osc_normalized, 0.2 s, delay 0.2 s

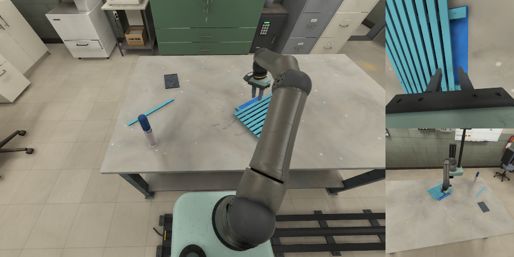R 651 -237 60, -22 -16 -96, 82 50 -28, 34. Base. Camera 5 148 671, 57 -1 -82, -2 -100 0

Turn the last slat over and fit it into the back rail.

[0.021, 0.286, 0.046, -0.039, -0.073, 0.025, 0.37, 0.000, 0.000, 0.000]
